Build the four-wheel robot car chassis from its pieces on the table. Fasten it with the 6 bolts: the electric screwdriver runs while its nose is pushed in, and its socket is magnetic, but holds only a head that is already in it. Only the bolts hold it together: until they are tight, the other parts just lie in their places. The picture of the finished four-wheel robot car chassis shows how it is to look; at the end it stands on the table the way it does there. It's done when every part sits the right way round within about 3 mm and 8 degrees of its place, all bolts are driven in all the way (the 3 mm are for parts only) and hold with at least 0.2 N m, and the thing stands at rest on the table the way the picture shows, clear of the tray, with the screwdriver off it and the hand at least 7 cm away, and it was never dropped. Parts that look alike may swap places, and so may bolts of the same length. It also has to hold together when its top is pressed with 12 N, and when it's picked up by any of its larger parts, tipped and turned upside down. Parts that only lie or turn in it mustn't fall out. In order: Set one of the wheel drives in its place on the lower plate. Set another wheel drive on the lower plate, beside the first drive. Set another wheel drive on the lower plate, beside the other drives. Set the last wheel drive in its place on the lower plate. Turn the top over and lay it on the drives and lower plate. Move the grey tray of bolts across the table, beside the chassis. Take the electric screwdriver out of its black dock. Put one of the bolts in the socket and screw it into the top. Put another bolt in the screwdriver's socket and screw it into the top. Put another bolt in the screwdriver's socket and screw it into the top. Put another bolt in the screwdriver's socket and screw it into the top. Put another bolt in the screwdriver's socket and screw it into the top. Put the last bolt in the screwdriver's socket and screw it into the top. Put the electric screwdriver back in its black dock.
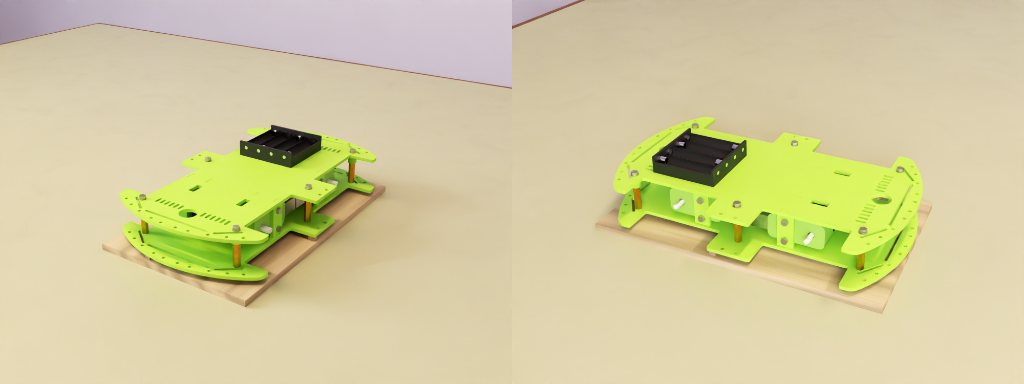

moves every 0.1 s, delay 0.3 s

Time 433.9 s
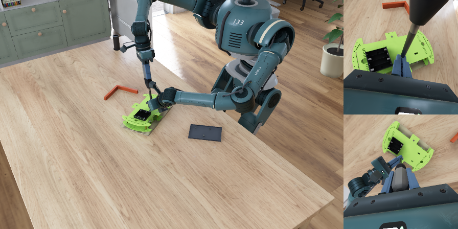C538 R478697574511598481474521594031e479626656 L480734569460568562584501554002e569683510

R542497480489516484500 L542499475507501505500
R527503488494511490500 L543499472507500504500
R515504492497505495500 L542498473507500504500
R506504496 L534498478506501504500
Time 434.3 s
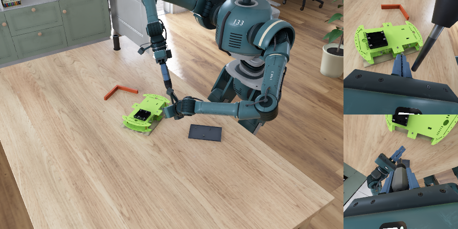C538 R499694565523590463508536593031e479625657 L497732557456558568584500554002e589685500

L523500486504501502500
L512501493502500501500
hold
L501500500
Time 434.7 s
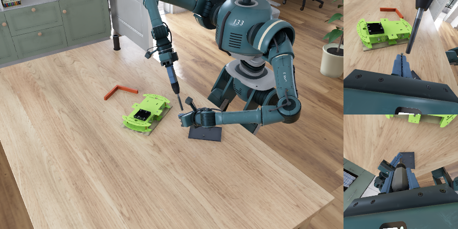C538 R505696562526587458518539591031e479626656 L512731546453549573584500554002e609686497

hold
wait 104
L500496502499501501500
L499491504499501502500
L498490504
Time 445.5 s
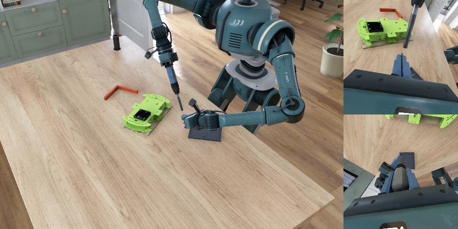C538 R505696562526587458517539591031e479626656 L514731545453548574584500554002e613686497

L498492503500500501500
L499495503
L499495503
L498496503
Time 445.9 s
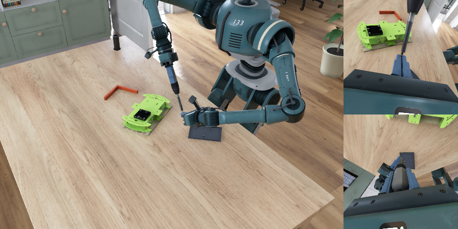C538 R505696562526587458517539591031e479626656 L514728546453548574585502553002e613685496

L497497503
L497499503
L498499503500500500500
L499498502496500498500
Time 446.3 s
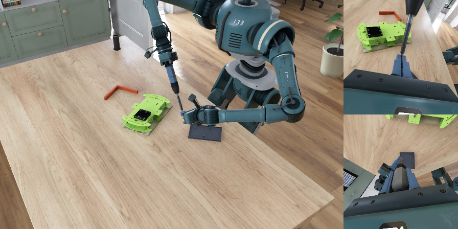C538 R505696562526587458517539591031e479626656 L514727547453549573585502553002e612684496

L499496501491500494500
L499496500488500492500e488480493
L500495500487501492500
R502502499495488505500 L500496501492501495500
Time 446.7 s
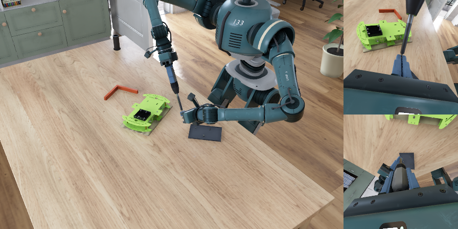C538 R505696562526587459517538591031e479626656 L513728547454553571585502553002e612684496

R502502499491473512500 L499497502497500498500
R502502499488465516500
R502501499488464517500 L499497502
R502501499488463517500
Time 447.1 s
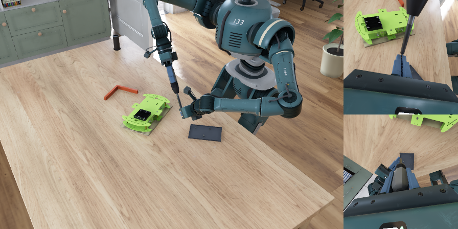C538 R505696562526587458504542590031e479626656 L514727547460568562585502552002e607677494

R501501499488463517500
R500501499487463517500 L498498501
R500501499488464516500
R500501499490470513500e499507500
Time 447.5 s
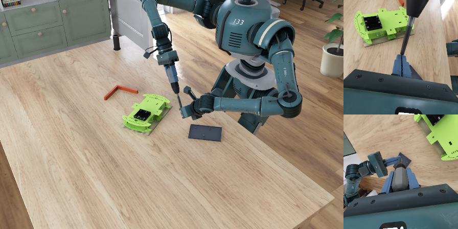C538 R505696562526587458448549570031e477631657 L514727547460568562585502553002e607677494

R501501499493479510500
R501501500496489505500
R501500500498495502500
hold
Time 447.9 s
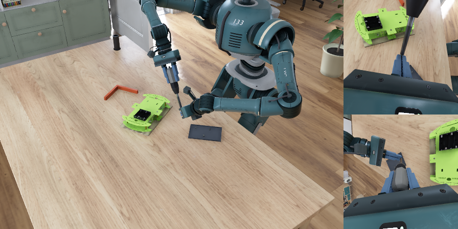C538 R504696562527587458414541530031e476635658 L514727547460568562585502553002e607677494

R501501499
hold
hold
hold
hold
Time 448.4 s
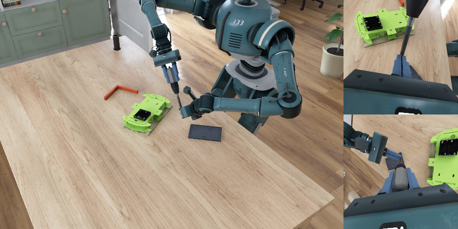C538 R504696562527587458411539524031e476636658 L514727547460568562585502553001e607677494

hold
hold
hold
hold
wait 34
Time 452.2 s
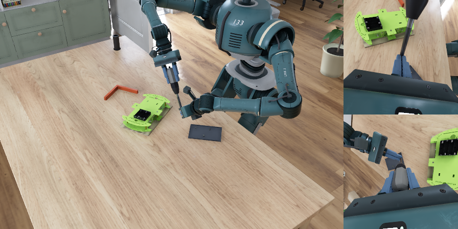C538 R504696562526587458411539524031e476636658 L514727547460568562585502552001e607677494

hold
hold
hold
hold
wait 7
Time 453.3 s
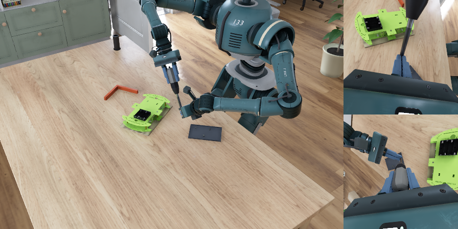C538 R504696562526587458411539524031e476636658 L514727547460568562585502552001e607677494

L500500501500500500515
L500500501500500500509
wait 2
R500498500 L501500499
R499496502 L504500495501498498500
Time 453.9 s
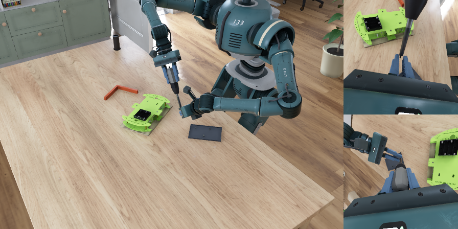C538 R504696562526587458411539524031e476636658 L514727547460568562585502552010e607677494

R497492503 L507500492501495495500
R492489504501502500500 L510501491502489488500
R483489503504505500500 L511503493503482481500
R470494500509509500500 L510505496504477477500
